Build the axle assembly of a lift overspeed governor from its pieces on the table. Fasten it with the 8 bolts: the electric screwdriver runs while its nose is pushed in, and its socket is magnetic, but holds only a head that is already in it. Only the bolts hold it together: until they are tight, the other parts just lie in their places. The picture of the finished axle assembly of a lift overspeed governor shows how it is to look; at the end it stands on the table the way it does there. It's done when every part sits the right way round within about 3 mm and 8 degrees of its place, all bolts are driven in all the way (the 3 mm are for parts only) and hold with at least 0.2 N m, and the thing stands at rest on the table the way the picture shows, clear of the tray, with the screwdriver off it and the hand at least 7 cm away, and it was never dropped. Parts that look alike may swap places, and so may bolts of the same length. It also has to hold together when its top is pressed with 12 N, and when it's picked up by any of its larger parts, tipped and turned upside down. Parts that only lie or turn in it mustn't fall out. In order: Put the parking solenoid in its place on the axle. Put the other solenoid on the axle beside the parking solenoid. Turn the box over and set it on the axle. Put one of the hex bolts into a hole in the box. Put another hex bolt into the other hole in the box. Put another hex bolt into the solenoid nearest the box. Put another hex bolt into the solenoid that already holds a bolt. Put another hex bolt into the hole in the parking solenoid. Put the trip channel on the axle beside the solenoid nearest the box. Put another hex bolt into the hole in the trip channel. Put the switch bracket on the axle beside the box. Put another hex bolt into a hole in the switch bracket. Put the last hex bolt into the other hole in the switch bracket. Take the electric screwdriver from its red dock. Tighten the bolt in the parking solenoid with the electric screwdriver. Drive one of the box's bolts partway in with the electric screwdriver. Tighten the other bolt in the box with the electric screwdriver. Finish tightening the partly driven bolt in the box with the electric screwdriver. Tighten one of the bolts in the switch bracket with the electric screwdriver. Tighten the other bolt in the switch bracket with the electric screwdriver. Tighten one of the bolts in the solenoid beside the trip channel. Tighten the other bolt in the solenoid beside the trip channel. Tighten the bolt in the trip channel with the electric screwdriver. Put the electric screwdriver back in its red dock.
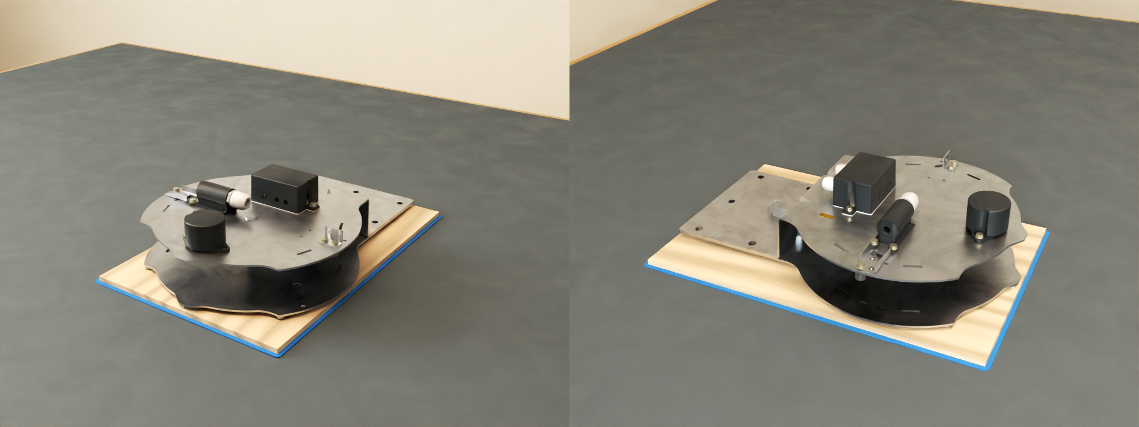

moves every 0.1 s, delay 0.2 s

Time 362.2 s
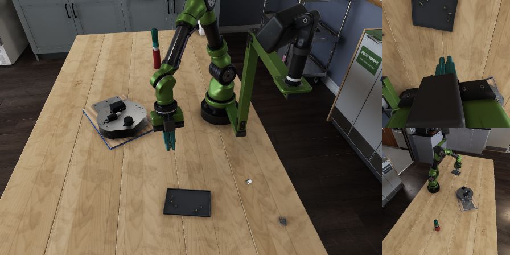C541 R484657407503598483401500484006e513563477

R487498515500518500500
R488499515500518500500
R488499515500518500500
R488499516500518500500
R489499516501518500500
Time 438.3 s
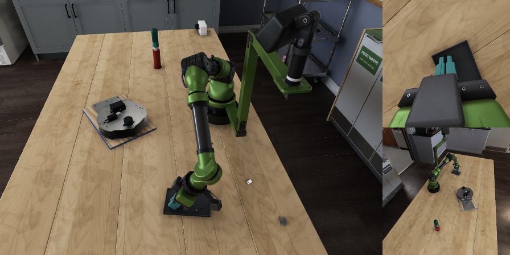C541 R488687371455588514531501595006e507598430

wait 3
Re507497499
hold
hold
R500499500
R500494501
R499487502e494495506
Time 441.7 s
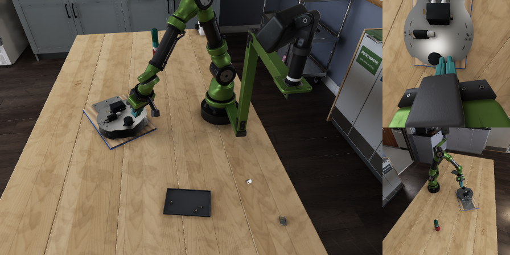C541 R446667467465588532567500574006e510563484

R495505511500501500500e494502505
R498504506
hold
hold
hold
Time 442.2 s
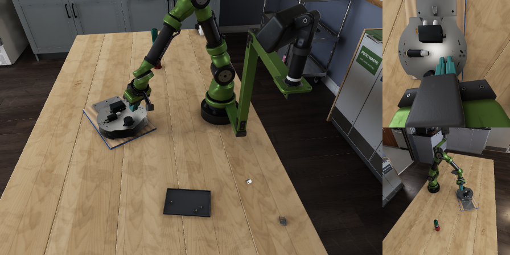C541 R443669474466588533569500572006e508563486

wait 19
R500503500
R500508500
R500510500
R500510500
R500508501
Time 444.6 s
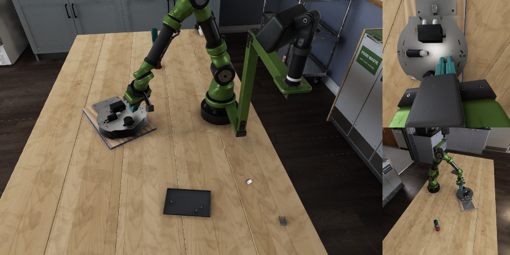C541 R443671474466588533569500572006e506564485

R500505501
R500503500500500500514
R500501500500500500505
R500500500
hold
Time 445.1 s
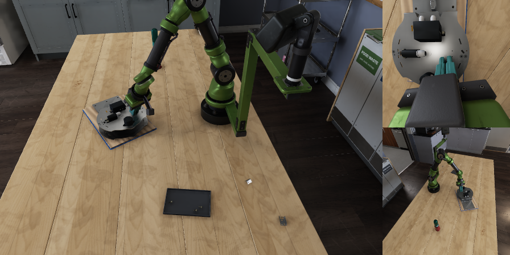C541 R443674474466588533569500572006e504565485

hold
hold
R500500500501500501500
R500499500503501503500
R501499500506501506500
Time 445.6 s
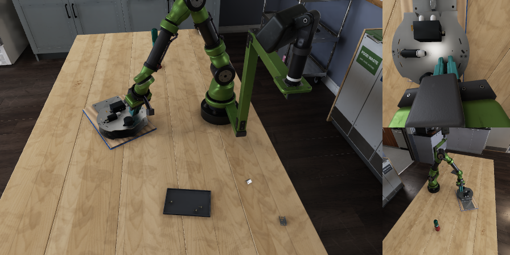C541 R443674474466588533569500572011e504565485

R501499500508501508500
R500498500510501510500
R500498499512500511500
R501498499513500512500
R501498499513500513500
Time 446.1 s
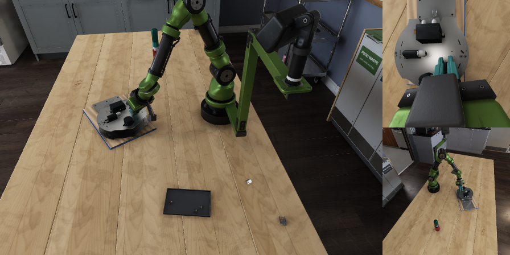C541 R443673474453575547570500571011e502567478

R501499499513500513500
R501499499513500513500
R501499499512500512500
R501499500512500512500
R501499499512500511500
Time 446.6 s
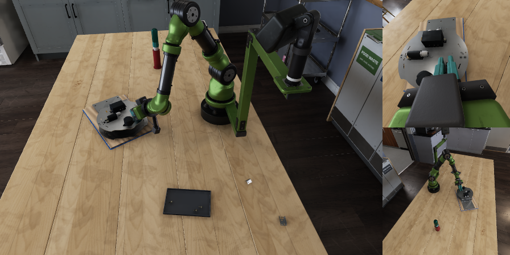C541 R443672474438548562570500571011e497574464

R500499499510500509500
R500500500507500507500
R501500500505500505500
R501500499503500503500
hold
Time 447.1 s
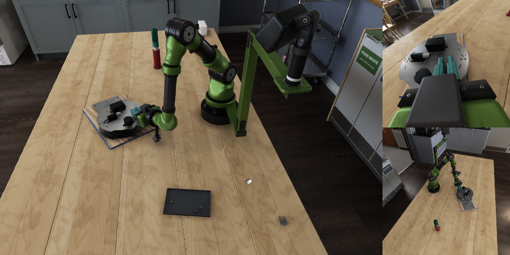C541 R444672473432527568571500571011e495582452

hold
hold
hold
Re516500485
hold
hold
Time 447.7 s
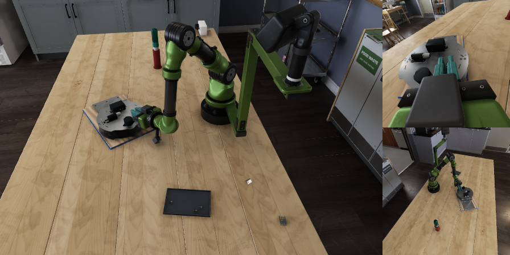C541 R444672473432525568571500571011e498583449

hold
hold
R500500500500500500489
hold
hold
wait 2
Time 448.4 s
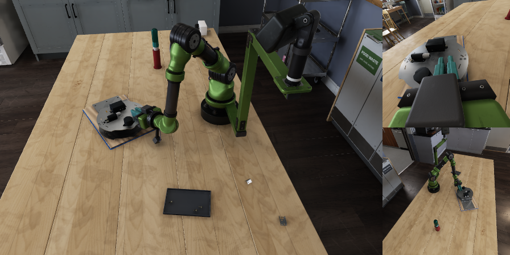C541 R444672473431525568571500571006e499583448

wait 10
R500494500
R500487500
R499483498499498499500
R498482497498496498500
R497483496496494496500
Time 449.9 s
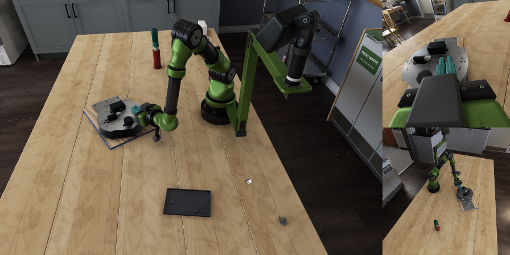C541 R444667473431526567570500572006e502579451

R496484495495492494500
R494485493494490492500
R494486491493488491500
R494488491493487490500
R495491492494487489500
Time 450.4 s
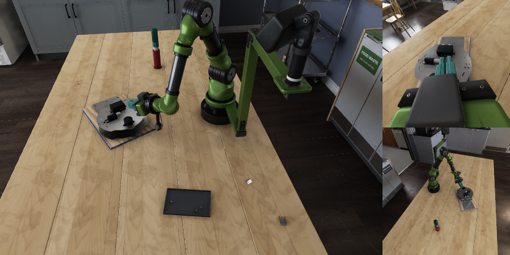C541 R441658469425544549554500584006e511567466

R495494492494487489500
R496496492494487489500
R496498493495487489500
R496499493496487488500
R496500492496487488500
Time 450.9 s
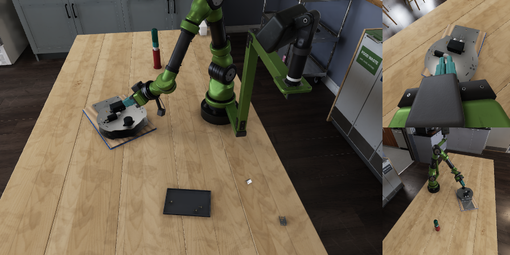C541 R439656465426562527534499594006e520560480

R497501492497487488500
R497502493498487488500
R496501493498487488500
R496501493498487488500
R497502493499486488500
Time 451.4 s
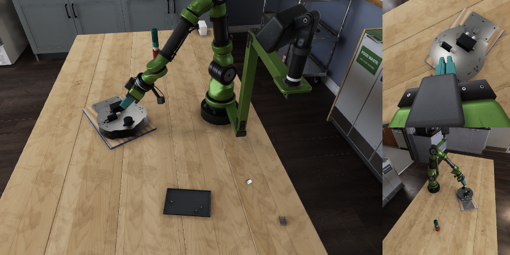C541 R437656461439579507510499600006e523559485

R498503493500486487500
R499503493501487487500
R499504494502487487500
R499504494502486488500
R499505495502486488500
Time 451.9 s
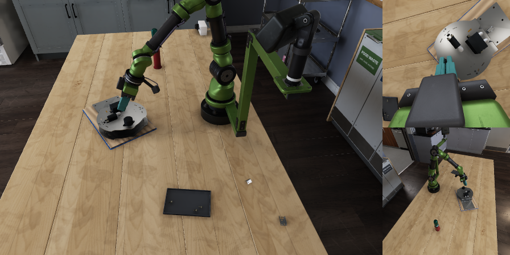C541 R435658457461592494483499598006e517560486

R499506495503486488500
R498507495504486488500
R498507496504487488500
R498508496505487489500
R498509496505487490500
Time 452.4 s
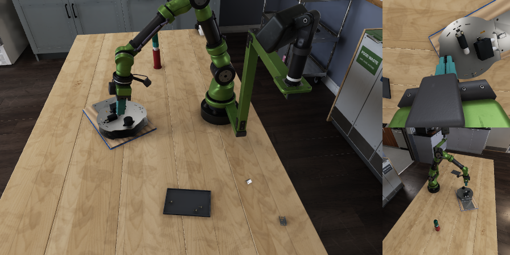C541 R434661455483598493460500592006e505564486

R499509497505489491500
R499509498505491493500
R499509498504493495500
R499509499502495496500
R499507500
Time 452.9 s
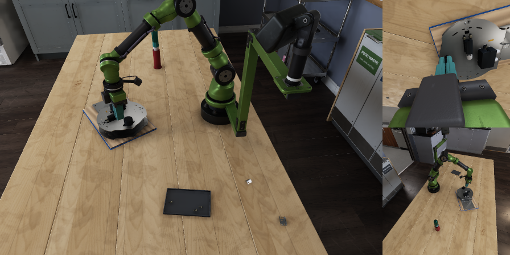C541 R434666453499600500443500582006e495570483

hold
hold
R500500500501500500500
hold
R500500500500500500500
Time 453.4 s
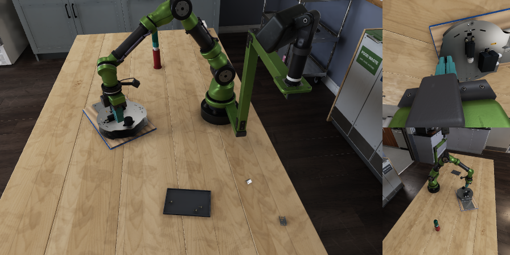C541 R433667453501600501441500581006e493571482

hold
hold
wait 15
R500504499
R499510499
R500512499
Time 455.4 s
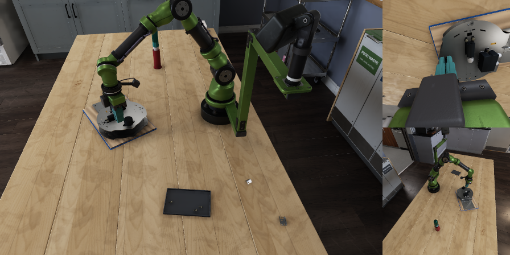C541 R433669453501600501441500581006e493571482

R501511500
R500508500
R500505500
R500503500
R500503500
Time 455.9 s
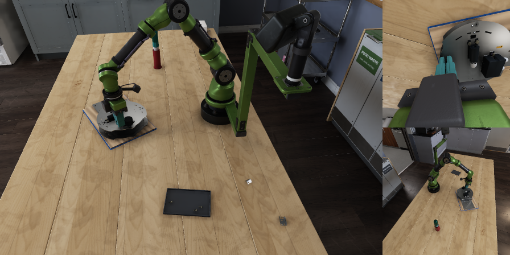C541 R433673453501600501441500581006e491573482

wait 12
R500501500
R500500500
hold
hold
R500500501
hold
R500500501
R500500501
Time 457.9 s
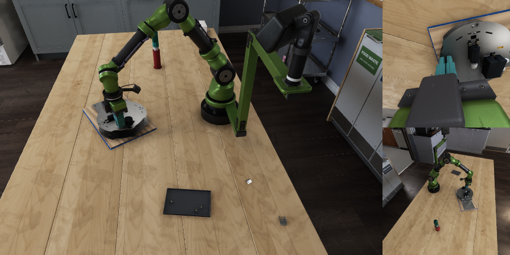C541 R433673453501600501441500581006e490573482

hold
hold
hold
R500501500
hold
R500501500
R500501500
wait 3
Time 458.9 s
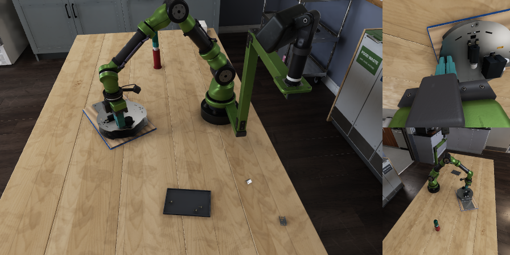C541 R433674453501600501441500581006e490573482

Re502500495
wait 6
R500501500
R500502500
R500503500
R500503500
